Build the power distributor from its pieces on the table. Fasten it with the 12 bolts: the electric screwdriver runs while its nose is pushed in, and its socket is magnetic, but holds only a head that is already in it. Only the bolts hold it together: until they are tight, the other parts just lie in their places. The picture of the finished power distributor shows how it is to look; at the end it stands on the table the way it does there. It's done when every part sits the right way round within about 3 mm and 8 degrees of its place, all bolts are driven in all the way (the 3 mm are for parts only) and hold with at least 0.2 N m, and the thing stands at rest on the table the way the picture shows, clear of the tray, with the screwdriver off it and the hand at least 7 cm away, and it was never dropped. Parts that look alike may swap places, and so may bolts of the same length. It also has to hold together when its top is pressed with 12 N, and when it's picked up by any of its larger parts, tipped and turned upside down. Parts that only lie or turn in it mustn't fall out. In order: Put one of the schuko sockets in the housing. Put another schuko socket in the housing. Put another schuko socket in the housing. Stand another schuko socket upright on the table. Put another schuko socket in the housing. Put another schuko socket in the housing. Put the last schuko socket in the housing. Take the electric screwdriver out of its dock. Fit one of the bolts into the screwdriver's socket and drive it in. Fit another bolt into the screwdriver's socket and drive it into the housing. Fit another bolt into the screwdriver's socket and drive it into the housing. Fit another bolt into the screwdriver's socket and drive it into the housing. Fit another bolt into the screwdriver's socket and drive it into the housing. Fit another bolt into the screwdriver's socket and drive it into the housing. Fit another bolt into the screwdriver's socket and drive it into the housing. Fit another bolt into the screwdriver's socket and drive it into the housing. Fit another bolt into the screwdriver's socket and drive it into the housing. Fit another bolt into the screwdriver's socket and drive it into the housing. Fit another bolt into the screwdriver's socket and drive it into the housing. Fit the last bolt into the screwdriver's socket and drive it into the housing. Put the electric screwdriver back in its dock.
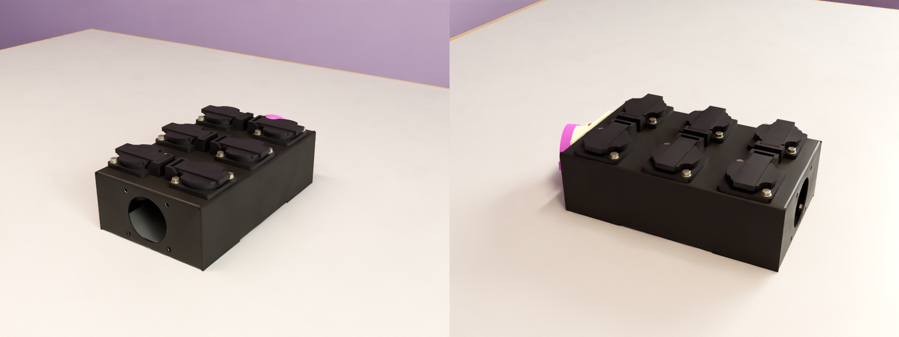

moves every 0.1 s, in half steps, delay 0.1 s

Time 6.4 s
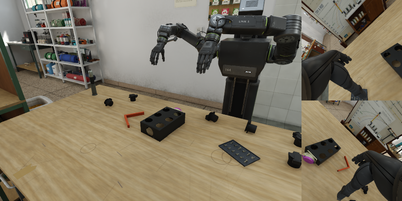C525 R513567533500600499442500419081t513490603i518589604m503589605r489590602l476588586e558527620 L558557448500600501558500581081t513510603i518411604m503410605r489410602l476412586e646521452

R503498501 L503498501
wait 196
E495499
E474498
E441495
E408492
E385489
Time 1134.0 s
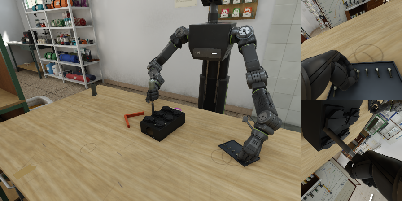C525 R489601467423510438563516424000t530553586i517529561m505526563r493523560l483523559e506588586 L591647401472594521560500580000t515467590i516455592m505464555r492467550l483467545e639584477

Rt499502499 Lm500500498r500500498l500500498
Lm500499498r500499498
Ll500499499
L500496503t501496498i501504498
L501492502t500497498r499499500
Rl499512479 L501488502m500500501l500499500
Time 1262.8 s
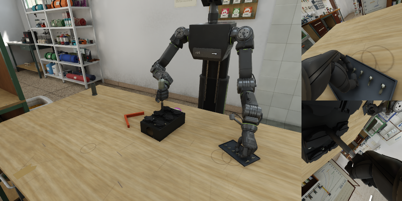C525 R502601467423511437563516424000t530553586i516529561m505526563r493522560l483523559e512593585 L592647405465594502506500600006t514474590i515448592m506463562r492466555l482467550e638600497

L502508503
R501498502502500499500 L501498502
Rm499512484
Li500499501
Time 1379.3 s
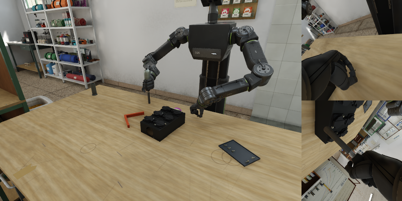C525 R486592483425513435566515426000t530553586i516529561m505526563r493522560l482523558e497580602 L566641482504600494541492409000t515466590i516455591m505463557r492465550l482466545e642575471

R580494473508484481500 L512502509451484524500
R586494471510482480500 L513502510451484529500t500498499
R590496470512482479500r497515485l499512479 L514502512455486533500
R596494468513482478500 L514502512456486538500i500502499
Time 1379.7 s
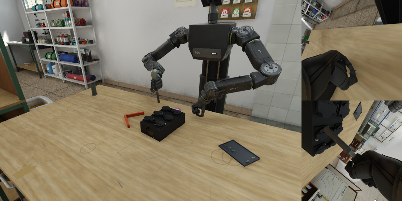C525 R502592477434526429575511434000t530553586i516529561m505526563r492522560l482523558e496578596 L568642483490592463553473420000t515467591i516455591m505463557r492465550l482466545e653575471

R596494468513482478500r498515485 L514502512461486541500
R595494467513482480500m501512484 L516502511465486546500
R595494467513482480500i501507484 L514502509470484550500
R594496465514482479500l499512479 L516504508473484555500
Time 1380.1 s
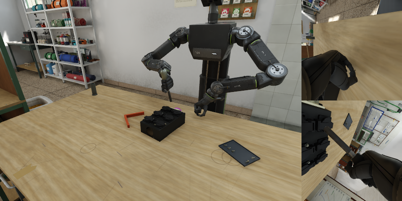C525 R518592471445538425582506443000t530553586i517529561m505526563r493522560l482523558e496577587 L570642484471578444567475431000t515467590i516455591m505463557r492465550l482466545e665579477

R593498468514482479500 L513504508479484556500
R593504471514482482500m500512484 L514506505485484556500
R589514472512482483500 L511506504488486554500
R584524472514484485500 L512508503490486547500
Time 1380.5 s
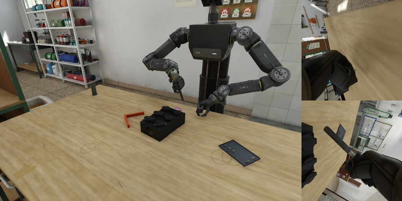C525 R532593466456548424587502450000t530553586i517529561m505526563r493522560l482523559e499576576 L570642484456563435578490438000t515466590i516456591m505463557r492465550l482466545e677587490

R575538474514486485500m499512484 L512516506492490533500
R569550476512486486500 L512524506
R560564480510488487500 L509524506
R554572482510488490500 L507518502
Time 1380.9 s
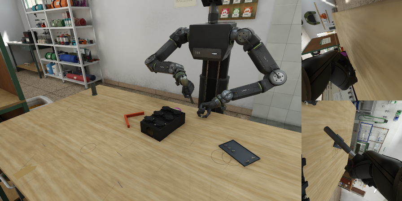C525 R545603461467557425591498458000t530553586i517529561m504526563r493522560l482523558e504578569 L572645485451554432581500442000t515466590i516456591m505463557r492465550l482466545e681593503

R547572490508492491500 L504510502498498501500i500501500
R543566498507492492500 L501506502t500497499
R538556507
R532550513503496498500i500508484
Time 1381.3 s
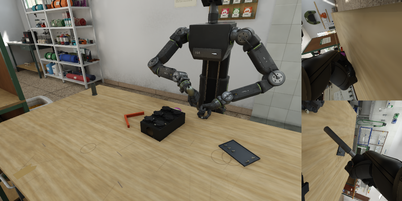C525 R552614460472561426592496462000t530553586i517529561m504526563r493522560l482523558e509582566 L572646485451553431582501442000t515466591i516455591m505463557r492465550l482466545e681595505

R526544518503498498500 L501502502
R523540521
R520536520
R518530521
